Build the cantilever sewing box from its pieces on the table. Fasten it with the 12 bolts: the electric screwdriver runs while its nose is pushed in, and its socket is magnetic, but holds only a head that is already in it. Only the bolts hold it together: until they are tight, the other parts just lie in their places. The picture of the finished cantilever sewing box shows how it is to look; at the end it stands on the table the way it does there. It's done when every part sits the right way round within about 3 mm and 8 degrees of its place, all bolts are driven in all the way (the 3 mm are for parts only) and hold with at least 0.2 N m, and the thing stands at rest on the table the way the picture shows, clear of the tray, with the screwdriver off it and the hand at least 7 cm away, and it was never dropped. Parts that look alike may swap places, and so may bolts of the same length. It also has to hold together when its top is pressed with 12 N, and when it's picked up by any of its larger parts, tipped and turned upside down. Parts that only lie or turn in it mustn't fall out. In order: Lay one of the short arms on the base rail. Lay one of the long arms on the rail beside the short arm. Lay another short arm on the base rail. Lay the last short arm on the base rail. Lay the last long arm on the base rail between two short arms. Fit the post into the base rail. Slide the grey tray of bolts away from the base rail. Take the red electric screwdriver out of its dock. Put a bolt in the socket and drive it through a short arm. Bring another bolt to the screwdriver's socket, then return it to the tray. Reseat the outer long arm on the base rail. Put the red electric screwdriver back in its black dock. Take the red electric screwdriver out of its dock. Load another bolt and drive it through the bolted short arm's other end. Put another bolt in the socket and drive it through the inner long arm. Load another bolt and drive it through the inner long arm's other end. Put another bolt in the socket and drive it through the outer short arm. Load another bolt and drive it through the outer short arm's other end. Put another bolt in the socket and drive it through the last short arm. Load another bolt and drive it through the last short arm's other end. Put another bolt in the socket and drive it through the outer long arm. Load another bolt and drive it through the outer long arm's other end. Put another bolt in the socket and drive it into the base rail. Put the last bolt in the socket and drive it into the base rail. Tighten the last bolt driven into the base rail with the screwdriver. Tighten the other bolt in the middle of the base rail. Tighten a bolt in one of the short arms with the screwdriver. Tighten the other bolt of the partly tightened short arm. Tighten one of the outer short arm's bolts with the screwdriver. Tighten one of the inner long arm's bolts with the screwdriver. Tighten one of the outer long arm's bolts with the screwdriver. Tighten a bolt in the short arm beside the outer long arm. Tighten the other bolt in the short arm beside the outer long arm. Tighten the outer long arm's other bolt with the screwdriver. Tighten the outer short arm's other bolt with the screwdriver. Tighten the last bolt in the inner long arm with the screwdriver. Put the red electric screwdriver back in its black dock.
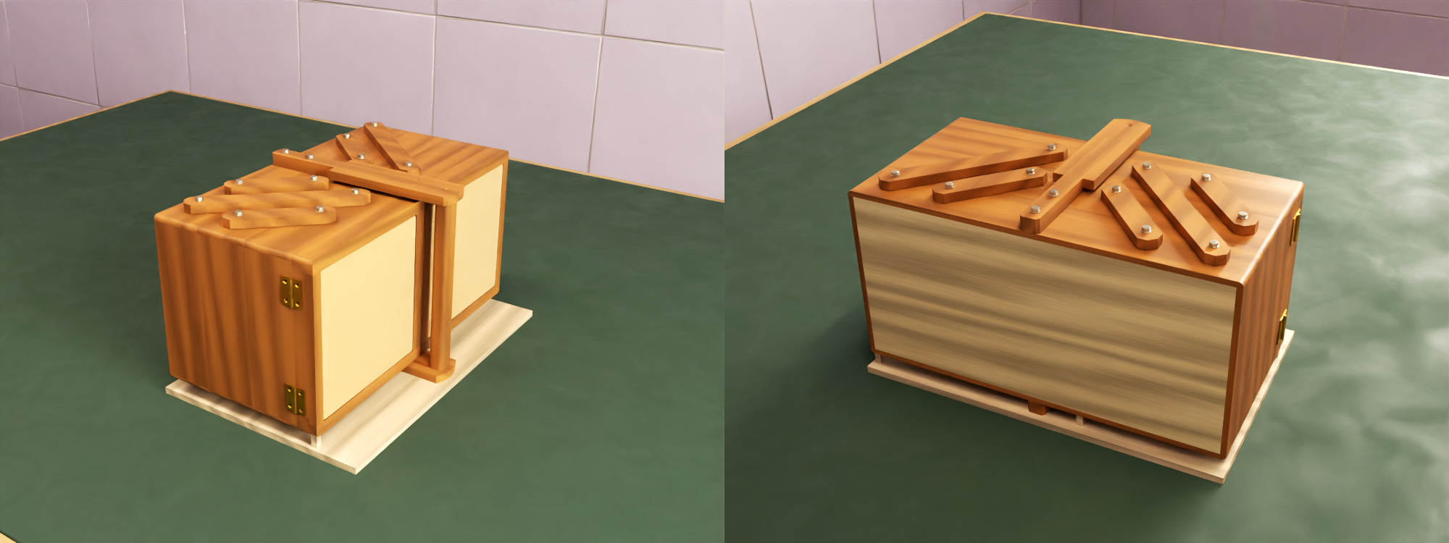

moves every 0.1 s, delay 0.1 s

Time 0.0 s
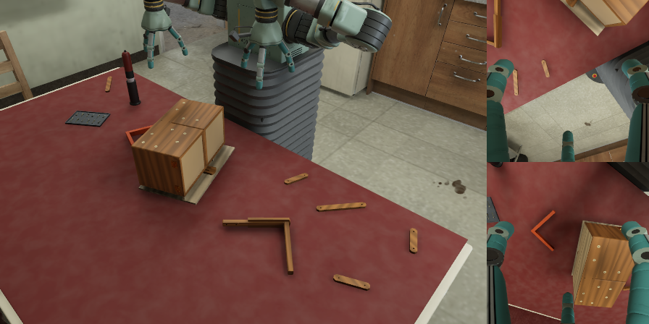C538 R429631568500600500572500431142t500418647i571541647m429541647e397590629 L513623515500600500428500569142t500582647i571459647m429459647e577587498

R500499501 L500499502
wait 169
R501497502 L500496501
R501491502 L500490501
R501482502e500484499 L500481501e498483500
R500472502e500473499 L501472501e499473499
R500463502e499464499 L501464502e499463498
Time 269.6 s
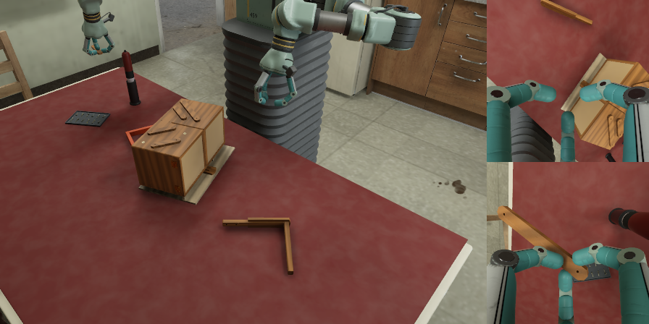C538 R356653628487597523549526417017t500485629i516506631m484506631e398582674 L515637494477595478434468432034t500525633i522488632m478487633e599589502

R531488438498478499500
R533490439498478500500
R535491439497477500500
R536491440497477500500e503492459
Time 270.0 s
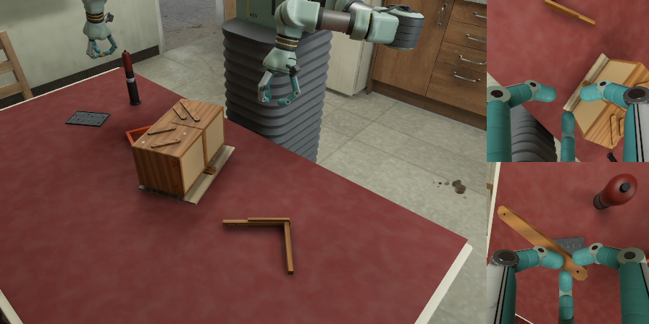C538 R364649609484597517566524429017t500485629i516506631m484506631e398579664 L517637494478595478434468432034t500525633i522488632m478487633e600589503

R536490440498477500500
R536490441498477500500
R537491442499477500500
R538492444499477501500
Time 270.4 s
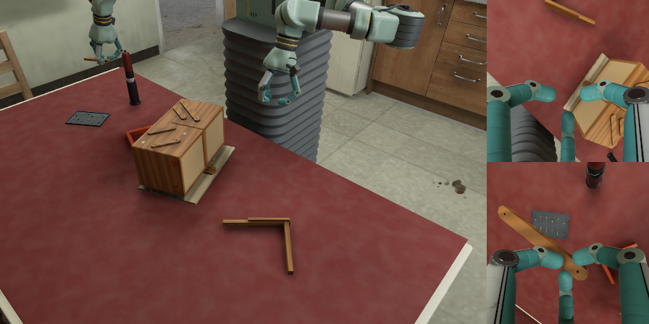C538 R373646590480597511581523446017t500485629i516506631m484506631e399577652 L517637494478595478434468432034t500525633i522488632m478487633e600588503

R539491444499477501500
R541490445499476502500
R542489445499476502500
R543489445499476502500
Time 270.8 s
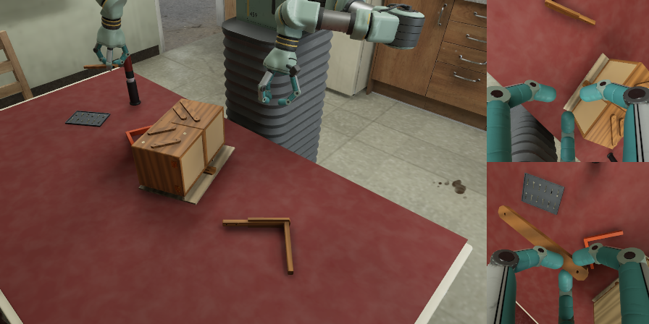C538 R384644573477597505591523467017t500485629i516506631m484505631e402575639 L517637494478595478434469432034t500525633i522488632m478487633e600588503

R544490445499476502500
R545491446500476503500
R546491448500476504500
R547490449500476504500
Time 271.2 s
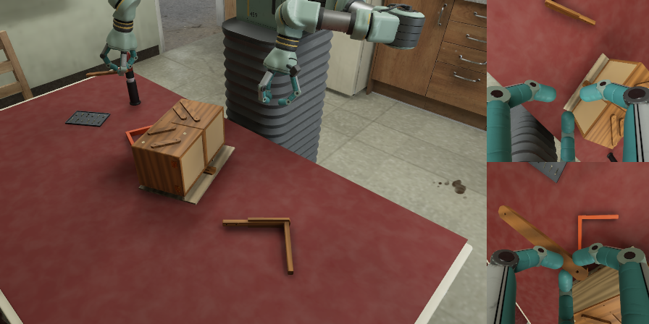C538 R398641553474597499596526493017t500485629i516506631m484505631e409573622 L517637494478595478434469432034t500525633i522488632m478487633e600588503

R548490450500476504500
R548492452501476504500
R547493454501476504500
R540494461501480504500
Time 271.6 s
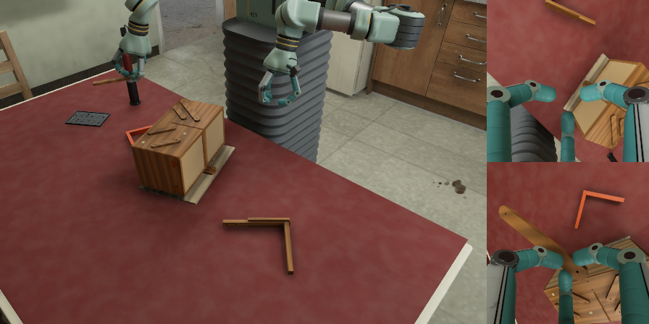C538 R410639539471596493595529514017t500485629i516506631m484505631e415571612 L517637494478595478434469432034t500525633i522488632m478487633e600588503

R531494471500484503500
R520495482500490502500
hold
hold
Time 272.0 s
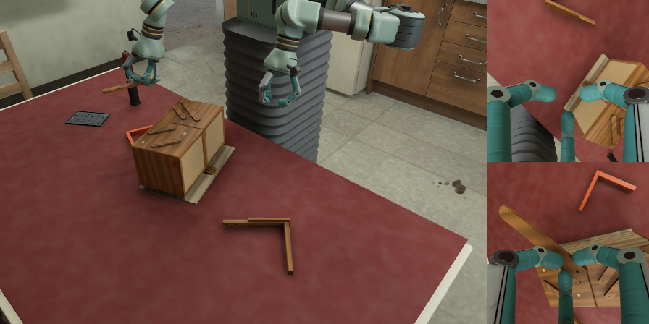C538 R421638528470595489589532532017t500485629i516506631m484505631e422571603 L517637494477595478434469432034t500525633i522488632m478487633e600588503

hold
hold
hold
hold
hold
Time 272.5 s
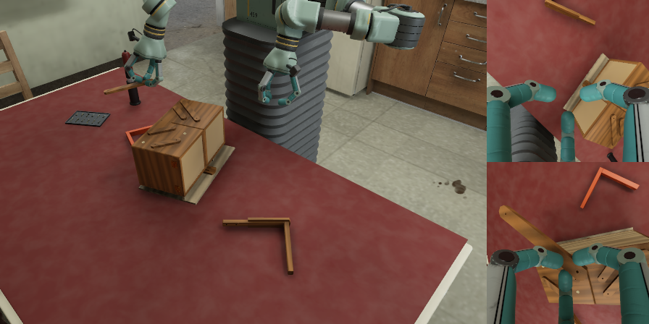C538 R422637527470595488588533534017t500485629i516506631m484505631e423571602 L517637494477595478434468432034t500525633i522488632m478487633e600588503

hold
R500499502
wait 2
B500501500
B500502500
B500504500
B500505500
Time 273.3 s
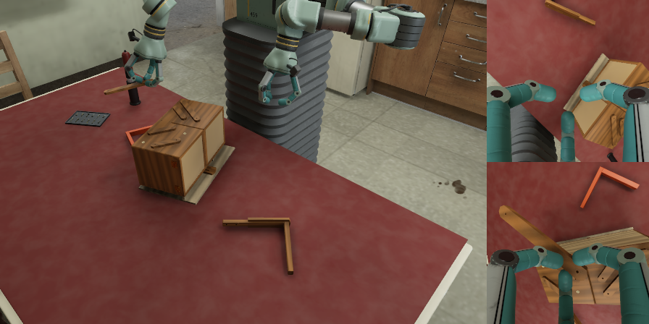C538 R422638527470595488588533534017t500485629i516506631m484505631e423571602 L517637494478595478434468432034t500525633i522488632m478487633e600588502

B500507500
B500508500
B500509500
B500509500
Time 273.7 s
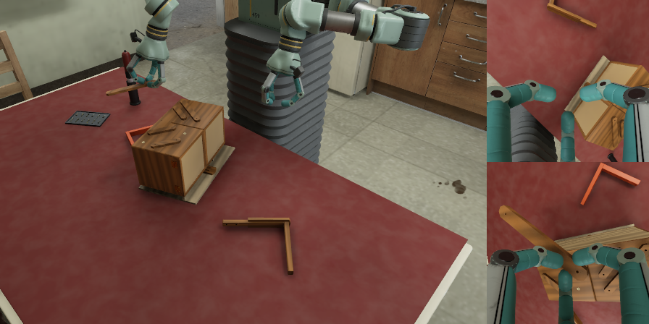C538 R424638525470595488588533534017t500485629i516506631m484505631e425571600 L519637492478595478434469432034t500525633i522488632m478487633e602588501

B500510500
B500511500
B500511500
B499511501
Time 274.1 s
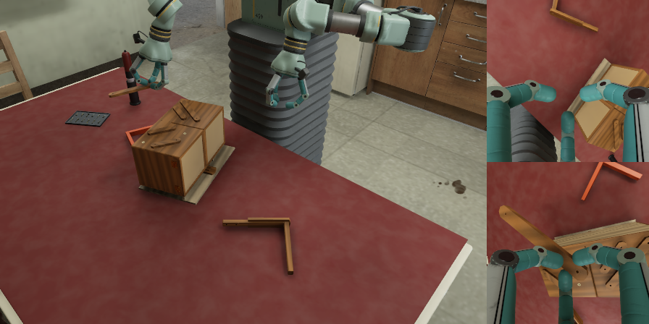C538 R427638522470595488588533534017t500485629i516506631m484505631e428571597 L522637489478595478434469432034t500525633i522488632m478487633e605588498

B499511501
B500512500
B500511500
B500511500
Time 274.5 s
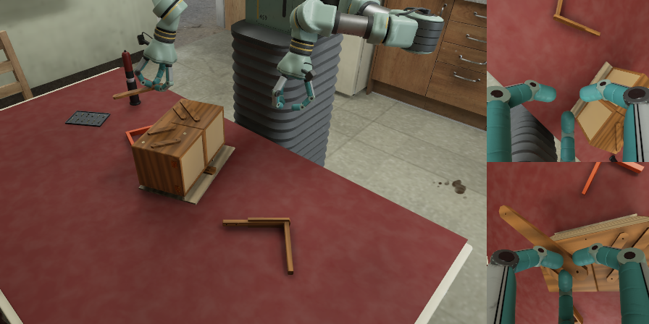C538 R431637519470595488588533534017t500485629i516506631m484505631e432571594 L526637486477595478434468432034t500525633i522488632m478487633e609588495

B500510500
B500509500
B500508500
B500507500
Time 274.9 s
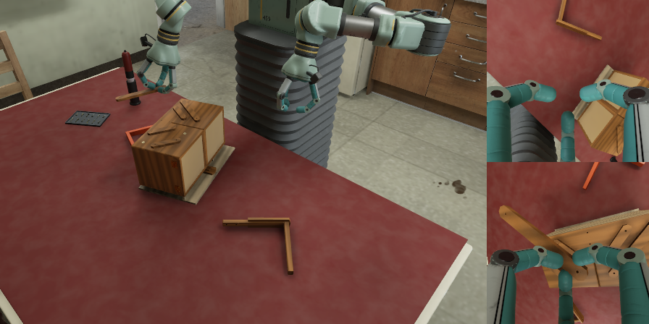C538 R434638516470595488588533534017t500485629i516506631m484505631e434571592 L529637483478595478434469432034t500525633i522488632m478487633e611588492

B500506500
B500505500
hold
B500502500
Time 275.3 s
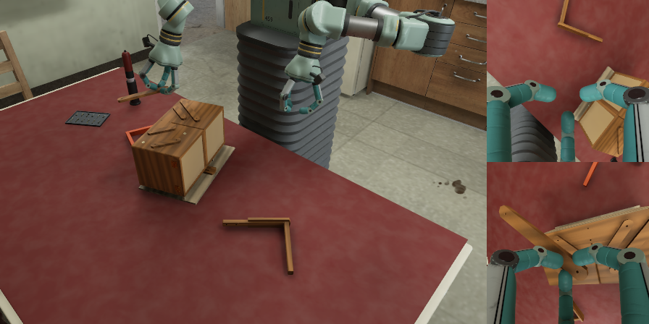C538 R435637515470595488588533534017t500485629i516506631m484505631e436571590 L530637482478595478434468432034t500525633i522488632m478487633e613588490

hold
B500501500
B500502500
B500504500
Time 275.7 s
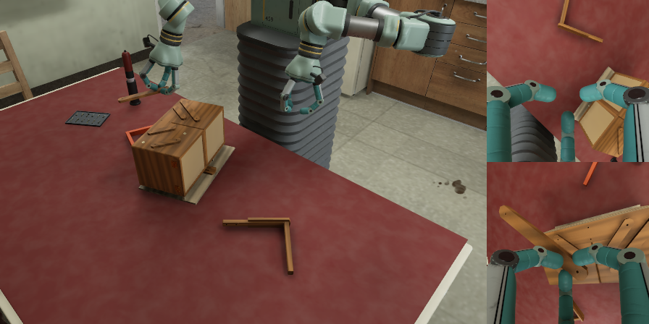C538 R435637514470595488588533534017t500485629i516506631m484505631e437571589 L531637481478595478434468432034t500525633i522488632m478487633e614588490

B500505500
B500506500
B500508500
B500509500
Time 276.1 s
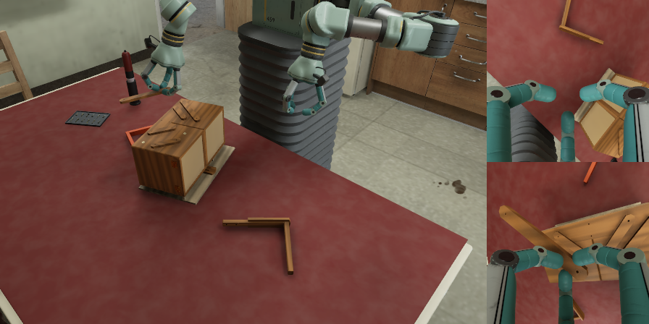C538 R437638513470595488588533534017t500485629i516506631m484505631e438571588 L532637480478595478434469432034t500525633i522488632m478487633e615588489

B500509500
B499510500
B499511500
B500511500
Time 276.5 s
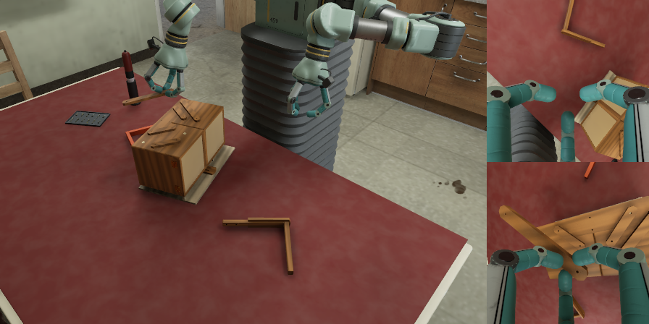C538 R440638510470595488588532534017t500485629i516506631m484505631e442571585 L535637477478595478434469432034t500525633i522488632m478487633e619588486

B500511501
B500512501
B500512500
B500511500
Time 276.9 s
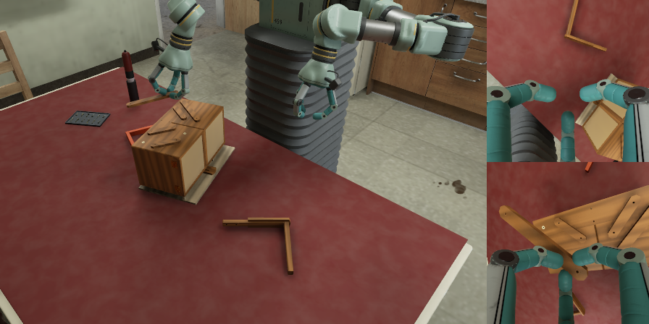C538 R444638507470595488588533534017t500485629i516506631m484505631e444571582 L539637474478595478434468432034t500525633i522488632m478487633e621588483

B500510500
B500510500
L500498502499500500500 B500509500
B500508500
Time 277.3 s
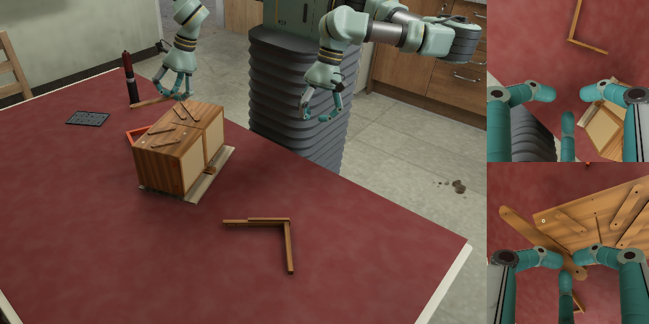C538 R447637504470595488588533534017t500485629i516506631m484505631e447571580 L542637471478595478434468432034t500525633i522488632m478487633e624588480

B500507500
B500506500
B500505500
hold
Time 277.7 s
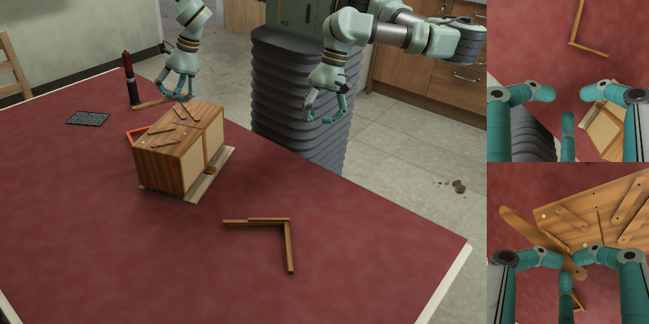C538 R449637502470595488588533534017t500485629i516506631m484505631e449571578 L544637469478595477434468432034t500525633i522488632m478487633e627588478

L499498502
B500501500
B499503500
B499506500
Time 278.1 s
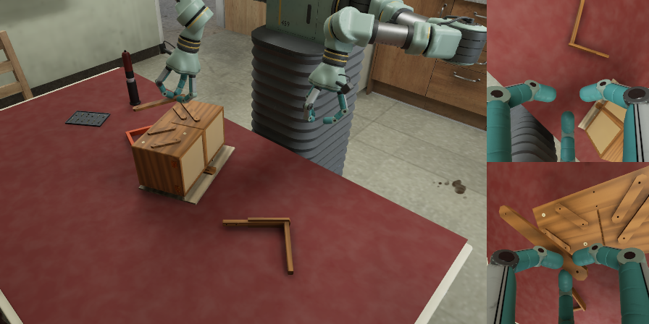C538 R449638502470595488588532534017t500485629i516506631m484505631e450571577 L544637469478595477434468432034t500525633i522488632m478487633e627588478

B500508500
B500509501
B500509501
B500507500
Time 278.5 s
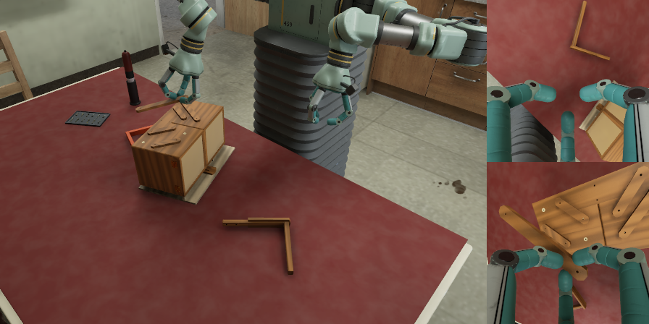C538 R452637499470595488588533534017t500485629i516506631m484505631e452571575 L547637467478595477434468432034t500525633i522488632m478487633e629588476

hold
hold
hold
hold
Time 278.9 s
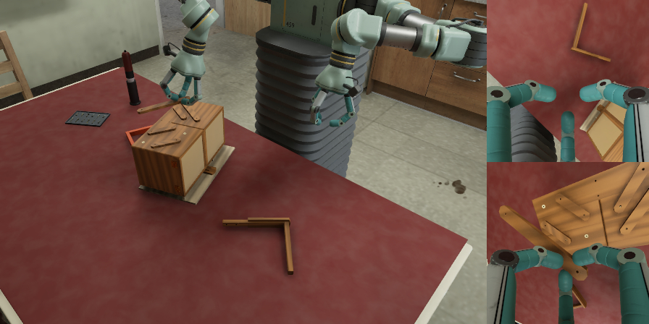C538 R452638499470595488588533534017t500485629i516506631m484505631e453571574 L547637466478595477434468432034t500525633i522488632m478487633e630588475

hold
hold
hold
hold
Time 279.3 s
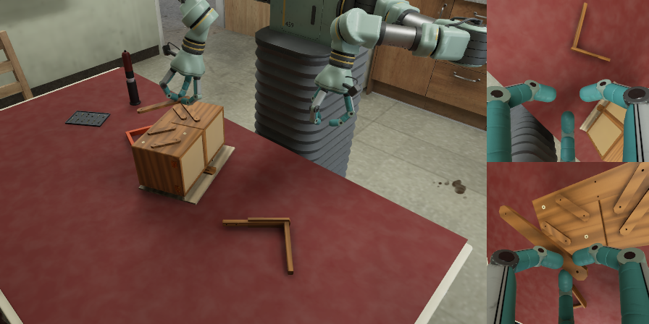C538 R452637499470595488588533534017t500485629i516506631m484505631e453571574 L547637466478595477434468432034t500525633i522488632m478487633e631588475

hold
hold
hold
hold
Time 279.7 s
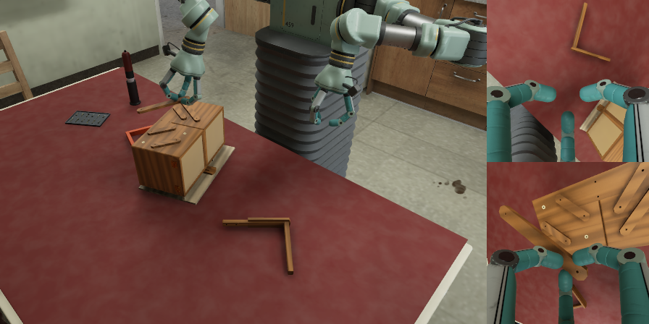C538 R452638499470595488588533534017t500485629i516506631m484505631e453571574 L547637466478595477434468432034t500525633i522488632m478487633e630588475

hold
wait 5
R500500502
R498503502
R496507502
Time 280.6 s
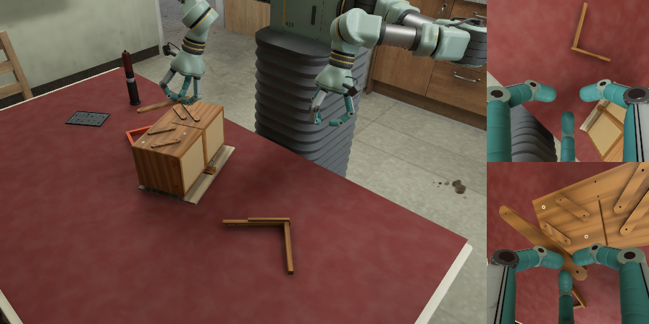C538 R452638499470595488588533534017t500485629i516506631m484505631e453571574 L547637466478595477434468432034t500525633i522488632m478487633e630588475

R494512503
R494515503499501500500
R494515503
R496513502
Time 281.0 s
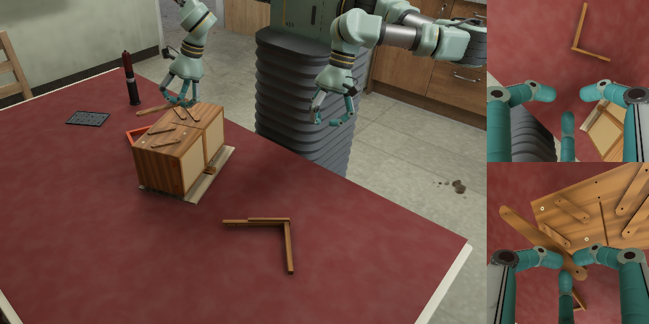C538 R451641499470595488588533534017t500485629i516506631m484505631e452573574 L547637466478595477434468432034t500525633i522488632m478487633e630588475

R497508502
hold
hold
hold
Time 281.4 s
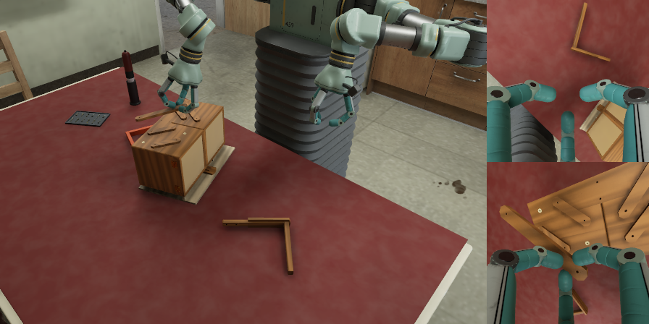C538 R450644499470594488588533533017t500485629i516506631m484505631e452575574 L547637466478595477434468432034t500525633i522488632m478487633e630588475

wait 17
R500501502
R499509502
R497519503
R496532503500499500500
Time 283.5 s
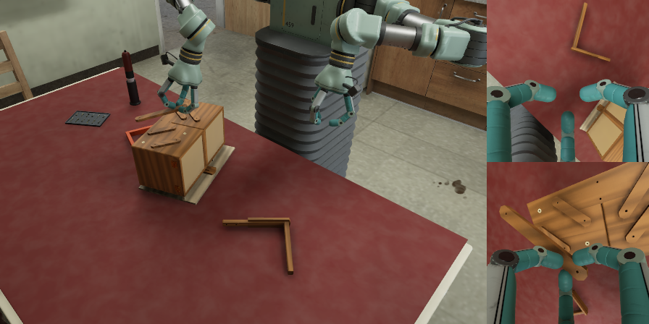C538 R450645499470594488588533533017t500485629i516506631m484505631e452575574 L547637466478595477434468432034t500525633i522488632m478487633e630588475

R495541504
R496543504
R498540504500499500500
R501533504
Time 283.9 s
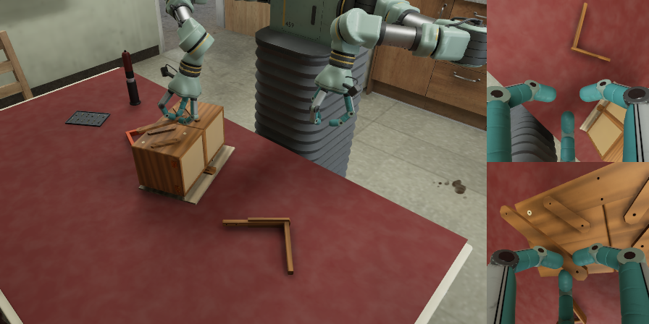C538 R448656500470595488588533534017t500485629i516506631m484505631e450582574 L547637466478595477434468432034t500525633i522488632m478487633e630588475

R502526503
R503519503
R502513502
R501507502
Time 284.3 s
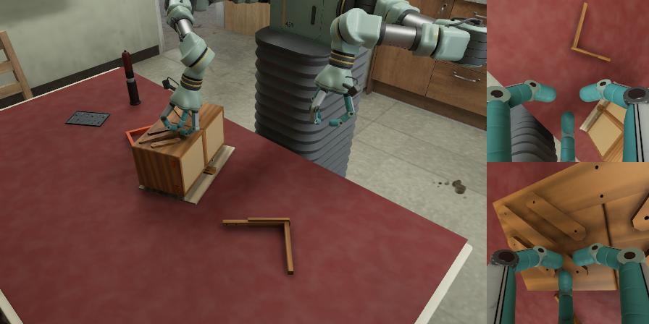C538 R449665500470595488588533535017t500485629i516506631m484505631e450588573 L547637466478595477434468432034t500525633i522488632m478487633e631588475

hold
hold
hold
hold
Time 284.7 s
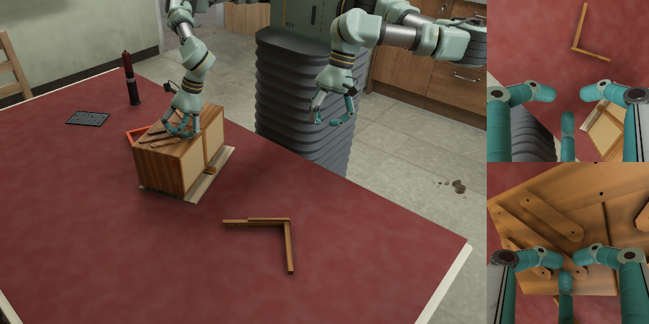C538 R449667500470594488588533535016t500485629i516506631m484505631e450590573 L547637466478595477434468432034t500525633i522488632m478487633e631588475

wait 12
Ri493499497m507499497
Rt500499500i494500497m506500497
R500499502t500497502i498502500m502502500
Rt500494503i502504502m498505502
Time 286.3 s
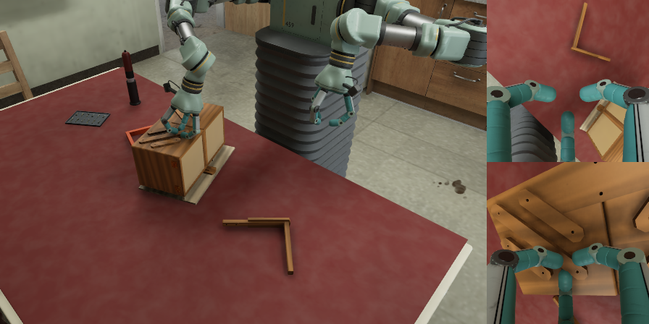C538 R449667500470595488588533535017t500484629i516506630m484505631e450590573 L547637466478595477434468432034t500525633i522488632m478487633e630588475

Ri503505502m497505502
Rt500495502i504505502m496505502
Ri504505502m496505502
R501500502t500498500i505506502m495506502
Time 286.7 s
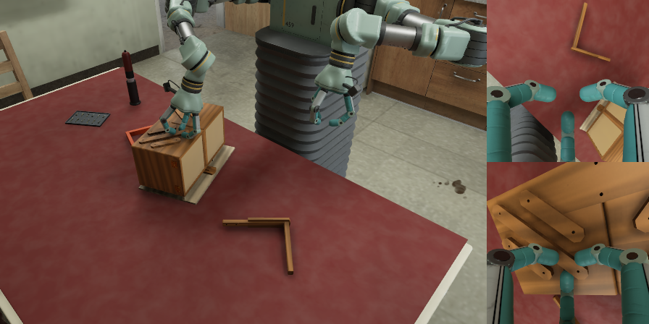C538 R449666500470595488588533535024t500478632i517509631m483509631e450590573 L547637466478595477434468432034t500525633i522488632m478487633e630588475

Rt500499500i505506502
Ri505505503m495505502
hold
Ri504504503
Ri504504503m497503503
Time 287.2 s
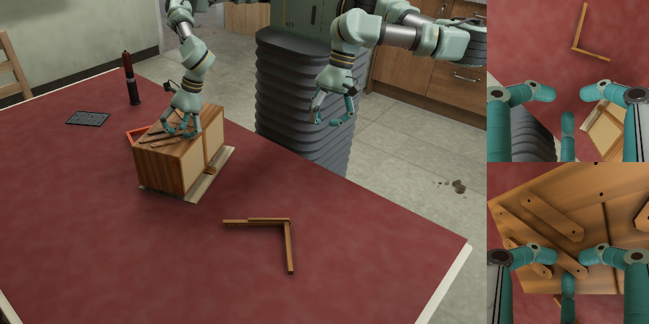C538 R449666500470595488588533534031t500477632i520512632m480512632e450589573 L547637466478595477434468432034t500525633i522488632m478487633e630588475

Rm497503503
Ri504504503
hold
Ri504503503
hold
Ri504503504m497502503
hold
hold
hold
Rm498502502
Ri503503503
hold
hold
hold
hold
hold
Ri503503502m498501501
hold
hold
hold
Rm499501501
hold
hold
hold
hold
hold
hold
hold
hold
hold
hold
hold
hold
hold
Rm500501501
hold
Ri502504502
hold
hold
hold
hold
hold
hold
hold
Rm500501500
hold
hold
hold
hold
Rm500500501
Ri501504502
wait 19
Rm500501500
hold
hold
hold
Ri501504503
hold
hold
Rm501501501
hold
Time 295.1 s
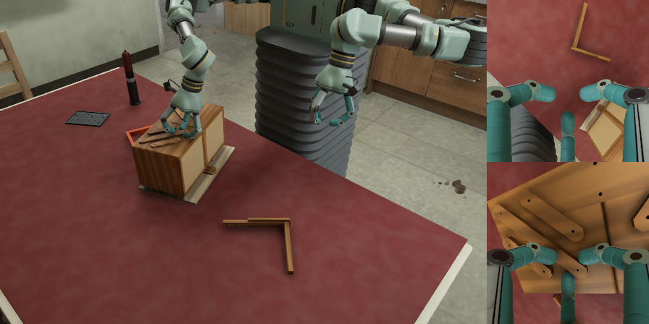C538 R449666500470595488588532535030t500477632i520511633m480512633e450589573 L547637466478595477434468432034t500525633i522488632m478487633e630588475

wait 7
R500502502i502505502m499500500 L499499501
R500499502 L497502498500502499500
R500494502t500498500i503505502m498501500 L494507494500505499500
R500483501m498501500 L490516486499511498500
R500472501i504505502 L486524479499516497500
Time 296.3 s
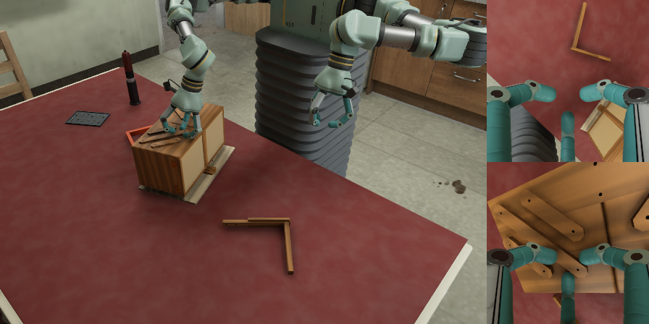C538 R449666500470595488588532535032t500476632i520514633m479512633e450589573 L546638465478595478432469434034t500525633i522488632m478487633e630588475

R500467501i502500500 L482532474499520496500
R500470502i500497498 L479536471498523495500
R500479502i499496498 L479540470498524495500
L479541469497525495500
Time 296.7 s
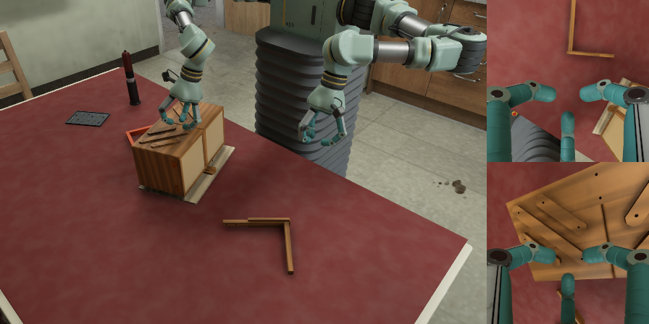C538 R449657500470595488588533535036t500475632i523514634m478513633e450584574 L541647457478596482419471449034t500525633i522488632m478487633e626591473

L480543468497524495500
L481544469496524495500
L483546469496524495500
R500498502 L485546471495524495500
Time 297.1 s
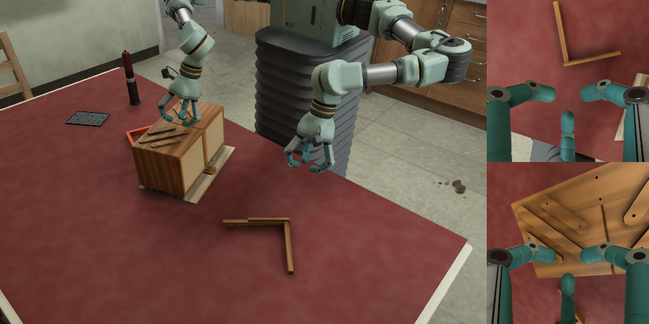C538 R449655500470595488588533535035t500475632i522513633m478513633e450582574 L535661448479596485407475472034t500525633i522488632m478487633e618595471

L487545472495523495500
L488542475495522495500
L491534480496518495500
L493525486497513497500
